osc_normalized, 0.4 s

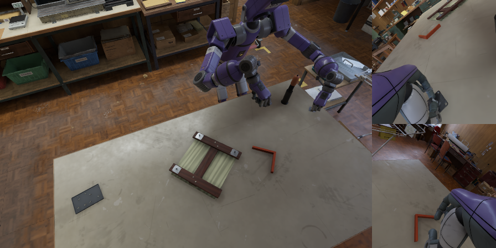R 557 -208 291, 0 0 -100, 94 34 0, 11, tips 18 29 106, 18 66 108, 6 43 74, -10 40 66. L 555 252 33, 0 1 -100, -53 85 1, 0, tips 18 -35 106, 19 -56 108, 7 -45 63, -10 -43 56. Base. Camera 1139 -789 1119, -58 18 -79, 36 93 -5

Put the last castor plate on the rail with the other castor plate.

[0.000, 0.000, 0.000, 0.000, 0.000, 0.000, 0.78, 0.000, 0.000, 0.000, 0.000, 0.000, 0.000, 0.000, 0.000, 0.000, 0.000, 0.000, 0.000, 0.001, -0.084, 0.501, 0.001, -0.003, 0.353, 1.00, 0.000, 0.000, 0.000, 0.000, 0.000, 0.000, 0.000, 0.000, 0.000, 0.000, 0.000, 0.000, 0.000, 0.000, 0.000]
